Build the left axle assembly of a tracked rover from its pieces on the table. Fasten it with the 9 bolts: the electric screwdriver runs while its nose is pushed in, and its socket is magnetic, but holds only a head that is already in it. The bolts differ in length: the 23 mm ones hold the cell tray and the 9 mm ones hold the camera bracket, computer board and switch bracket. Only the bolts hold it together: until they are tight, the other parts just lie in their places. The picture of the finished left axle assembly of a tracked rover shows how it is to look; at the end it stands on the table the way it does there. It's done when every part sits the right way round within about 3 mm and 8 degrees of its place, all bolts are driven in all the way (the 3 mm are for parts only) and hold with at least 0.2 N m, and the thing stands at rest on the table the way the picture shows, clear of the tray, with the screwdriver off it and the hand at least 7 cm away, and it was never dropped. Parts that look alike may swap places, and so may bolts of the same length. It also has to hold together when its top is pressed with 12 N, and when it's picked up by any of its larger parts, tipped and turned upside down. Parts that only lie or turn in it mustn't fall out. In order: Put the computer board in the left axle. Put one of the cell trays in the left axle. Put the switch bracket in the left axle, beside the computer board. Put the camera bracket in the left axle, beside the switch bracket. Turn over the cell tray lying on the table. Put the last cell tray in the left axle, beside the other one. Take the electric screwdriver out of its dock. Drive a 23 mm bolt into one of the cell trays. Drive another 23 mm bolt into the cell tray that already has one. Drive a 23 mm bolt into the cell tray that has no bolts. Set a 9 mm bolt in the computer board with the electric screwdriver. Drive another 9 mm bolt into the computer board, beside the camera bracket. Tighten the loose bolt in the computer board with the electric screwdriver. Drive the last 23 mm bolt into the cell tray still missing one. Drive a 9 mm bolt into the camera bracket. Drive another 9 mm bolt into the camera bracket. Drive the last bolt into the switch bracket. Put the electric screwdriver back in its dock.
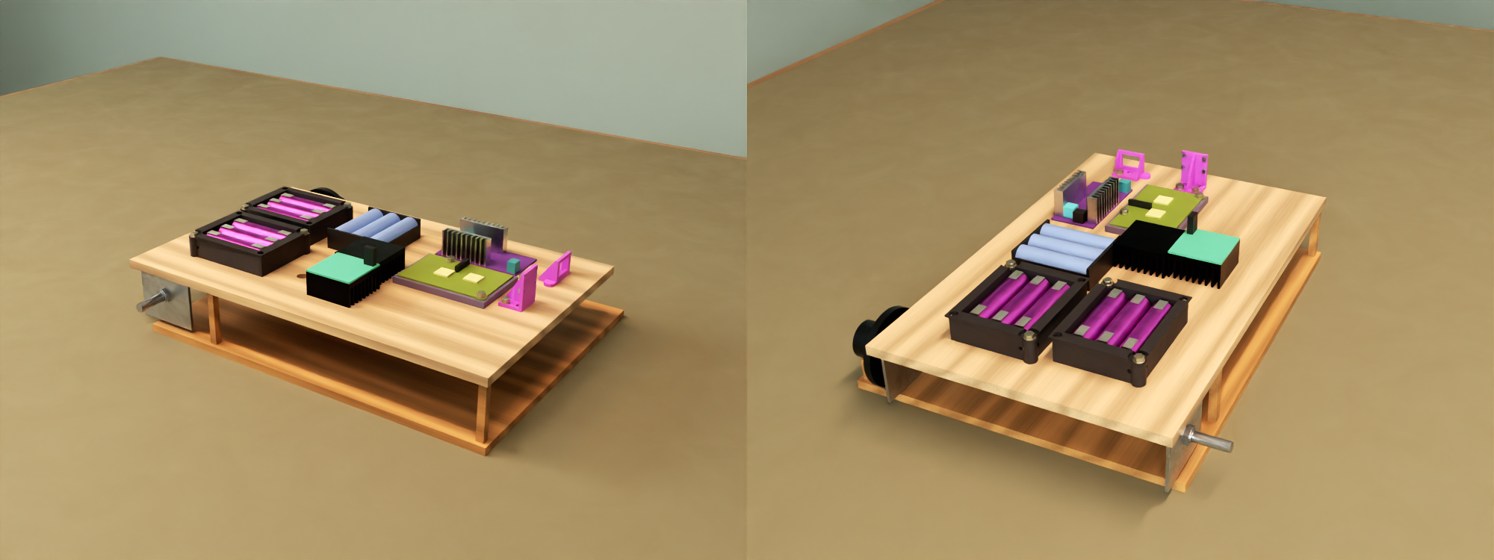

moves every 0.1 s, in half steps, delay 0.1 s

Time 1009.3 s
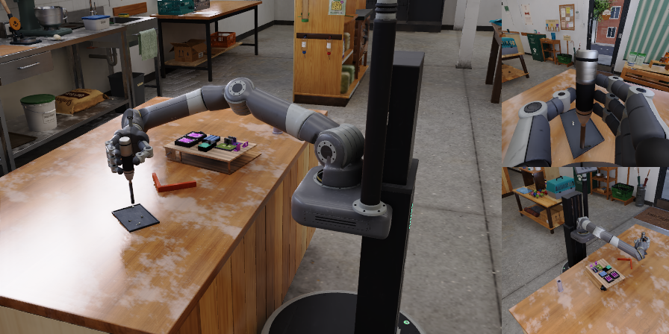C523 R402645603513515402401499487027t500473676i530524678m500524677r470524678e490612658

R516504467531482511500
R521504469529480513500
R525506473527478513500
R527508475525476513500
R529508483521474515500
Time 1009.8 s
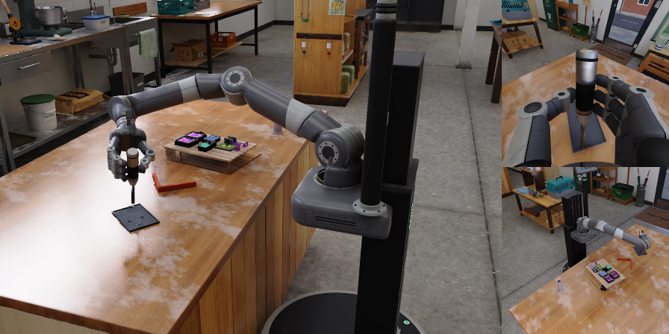C523 R408648594527542413406494468027t500473676i530524678m500524677r470524678e487601650

R529510489519474515500
R530512495519472515500
R534512498517472515500
R534512502513470517500
R532512508511470517500
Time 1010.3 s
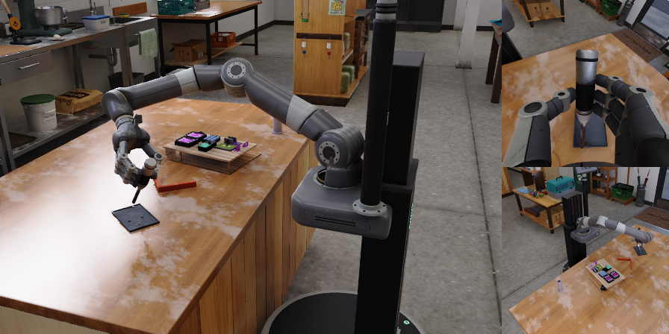C523 R417652592539560431419488443027t500473676i530524678m500524677r470524678e487593644

R533514510511470517500
R533512514509470518500
R531510521507468518500
R525510527503466516500
R524510531501466514500
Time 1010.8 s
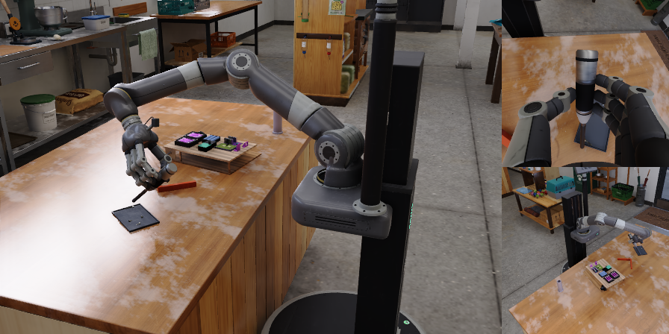C523 R426656597545573449442481421028t500473676i530524678m500524677r470524678e491586643

R522510535499468512500
R520508537498466510500
R516510539498466510500
R512510539496466510500
R508510544494466510500
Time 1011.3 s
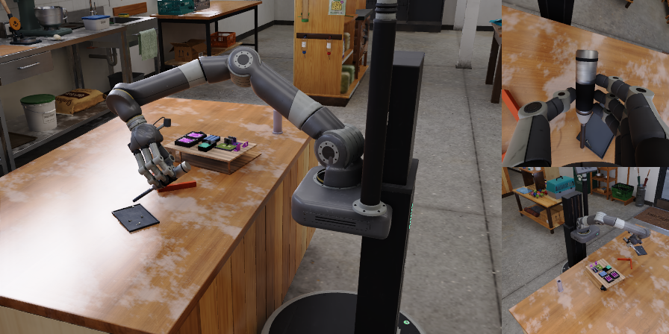C523 R432660607551577463472474408028t500473676i530524678m500524677r470524678e493584644

R506512544494466510500t500527489
R504512542494466510500
R502508536494470508500
R499504528496480506500
R499502516498488502500
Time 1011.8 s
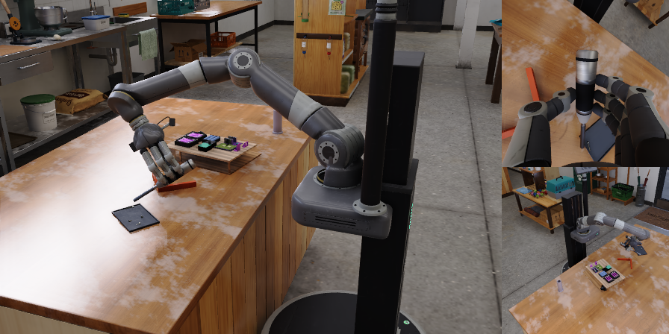C523 R433663618553580473503467406027t500473676i530524678m500524677r470524678e492585645

hold
hold
hold
hold
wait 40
R500498500498500500500
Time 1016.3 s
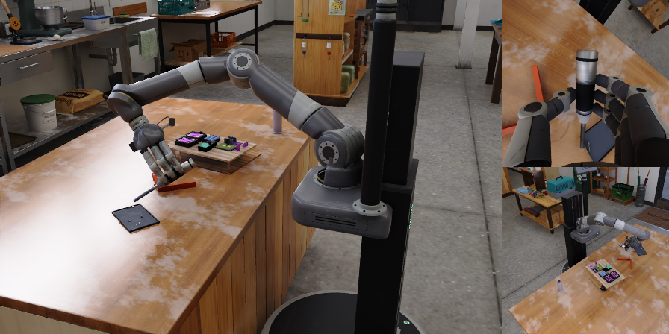C523 R433663620554580475506466406027t500473676i530524678m500524677r470524678e492586644

R504498492492506498500e505510516
R507500484486512497500
R509504480482514495500
R509506478482514495500
R507504486488510497500
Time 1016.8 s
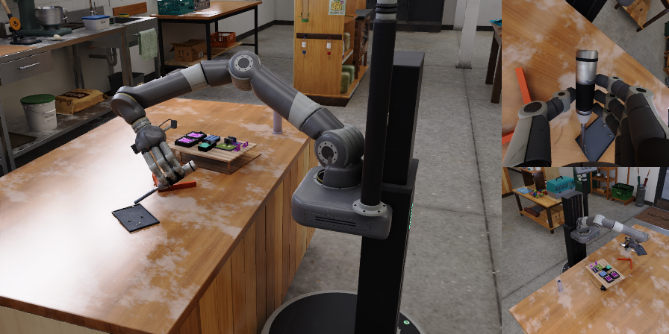C523 R434664616553575462498456410028t500473676i530524678m500524677r470524678e493589649

hold
R500498500498500500500
hold
hold
hold
hold
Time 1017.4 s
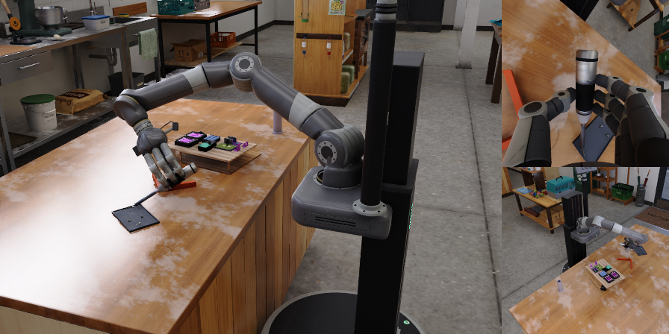C523 R435664614553573457495453412028t500473676i530524678m500524677r470524678e494590651

R498504500
R498508498
R496506498
R496500498
R494498498
R492500498
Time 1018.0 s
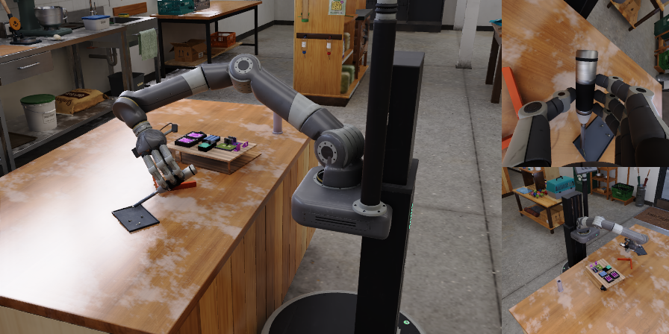C523 R434666614553573457495453412028t500473676i530524678m500524677r470524678e493591651

R490500500500498500500
R488498503500494500500
R486498507500490500500
R482498509500488500500
R482498509500488500500
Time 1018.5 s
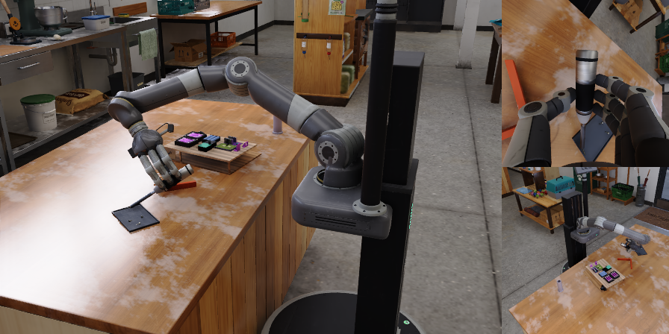C523 R431666615555573460499452412028t500473676i530524678m500524677r470524678e490593648

R484500505500490500500
R486500499
R486498493502498500500
R483498489
R483498489
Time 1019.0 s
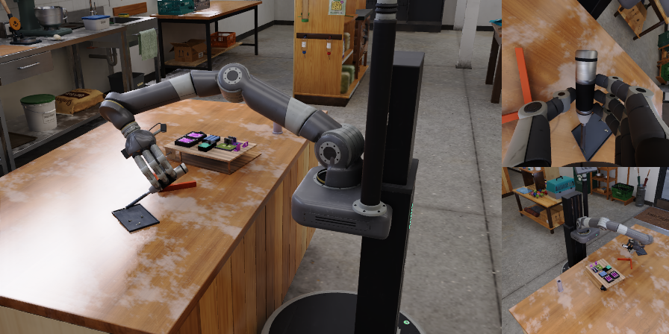C523 R427666615557573464505452412028t500473676i530523678m500524677r470524678e484597642

R488500493
R492500496
R496504498498500504500
R502508500496500508500
R510516504495502514500
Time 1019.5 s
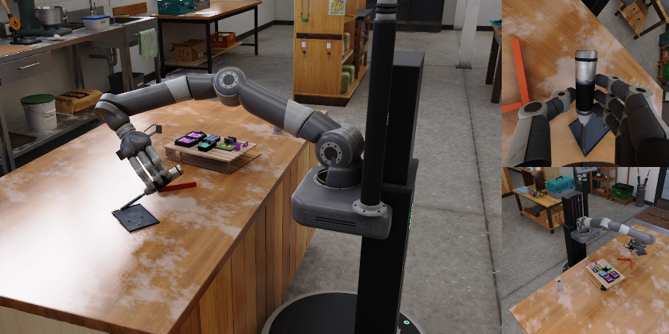C523 R424666613557574464506452412028t500473676i530523678m500524677r470524678e482599640

R510520504495502516500m500488496
R504512502496502510500
R496502500500500504500
R496498498510496506500
R498496496520492507500e503476486
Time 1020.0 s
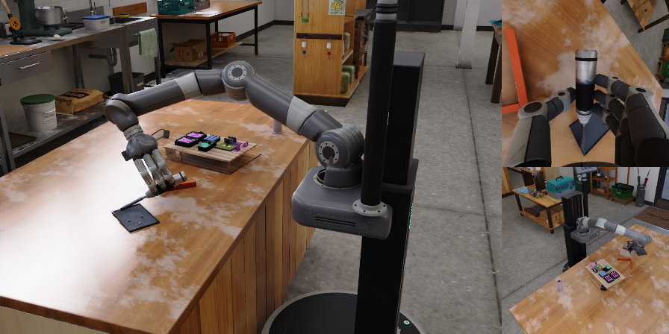C523 R425670614549578461511450414028t500473676i530523678m500524677r470524678e488596647

R498496494524490509500
R496498496524490509500
R498496496524490509500
R498496494526490509500
R498496494526490509500
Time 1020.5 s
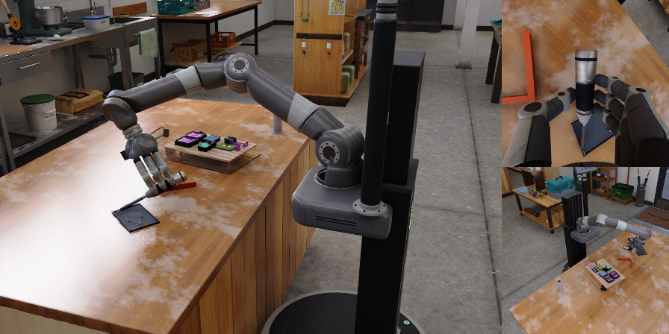C523 R425670613545588482522470407028t500473676i530523678m500524677r470524678e489588643

R498496494524490509500
R500498494524490509500
R500498494524490509500
R498498494525490511500
R498498494525488511500
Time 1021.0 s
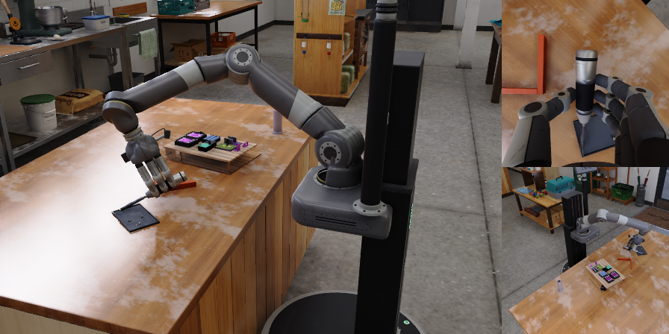C523 R426670612538592507532494406028t500473676i530524678m500524677r470524678e491580636

R498498496526488509500
R498500494526490509500
R500500494524490509500
R498498496524488509500
R498498496524488509500i500484494e501490476
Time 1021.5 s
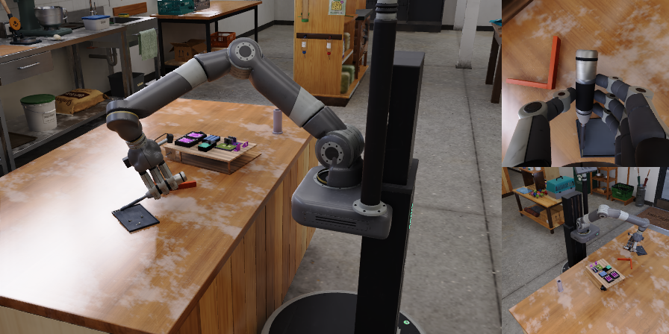C523 R426670612528591531541518411028t500473676i530524678m500524677r470524678e492574628

R500500494524490509500
R500498494524490509500m500488497
R500498494524488509500
R500500496524488509500
R500500496522490509500
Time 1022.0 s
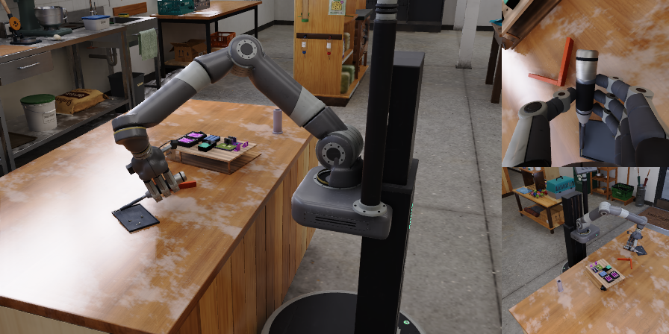C523 R427671611516583553547541422028t500473676i530524678m500524677r470524677e492571621

R498498496514494505500
R498498500504498500500
R500496504490504494500
R502496506478510491500
R500496506471512489500
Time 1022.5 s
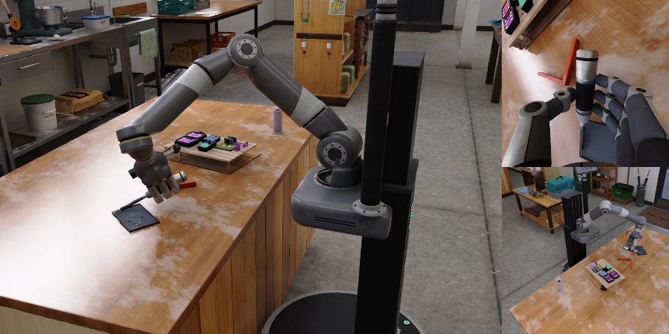C523 R427671611512580559548547426028t500473676i530524678m500524677r470524677e492570618

R498496506469514487500
R498496506467514488500
R498496508467514488500
R498496508467514488500
R496496506467514488500
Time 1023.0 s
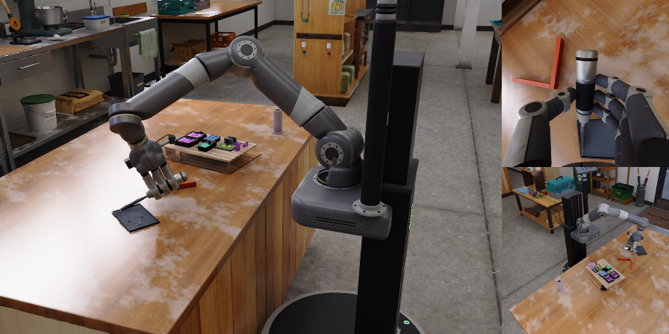C523 R427670612527591531541518411028t500473676i530524678m500524678r470524678e493574628

R494498504471514489500e490532535
R492498502478512491500m500487496
R494500502478510491500
R496500504478510491500
R496500504478512491500
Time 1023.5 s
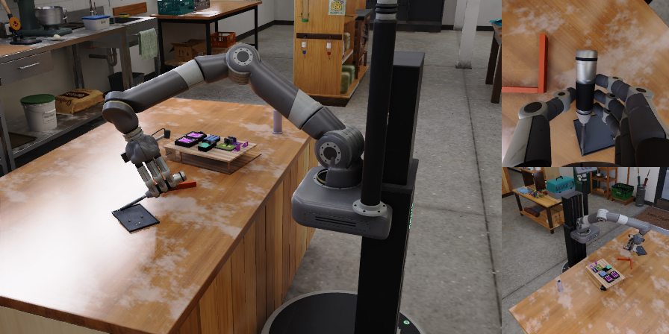C523 R426670612539592503532490406028t500473676i530524678m500524678r470524678e491581637

R496500504478512491500
R496500504478510491500
R496500504478510491500
R498502504476512491500
R498502504476512491500
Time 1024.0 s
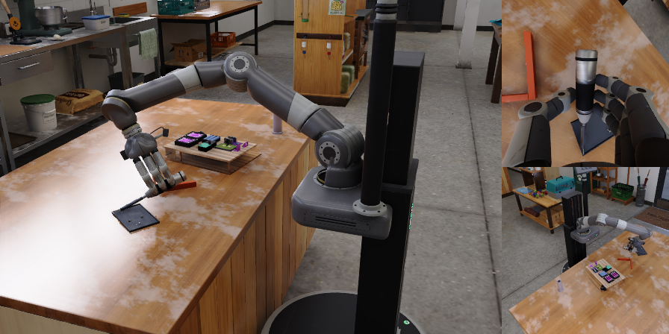C523 R425670613546587479521467408028t500473676i530524678m500524678r470524678e489589642

R496502504478510491500
R496502502482508493500
R498500500490506494500
hold
R502498502
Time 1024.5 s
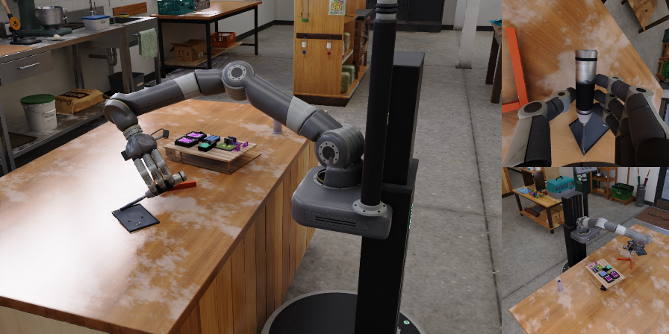C523 R425670614549578460511449414028t500473676i530523678m500524678r470524678e488596647

R506496504
R510492504
R512484503
R508478504
R502476508502500496500
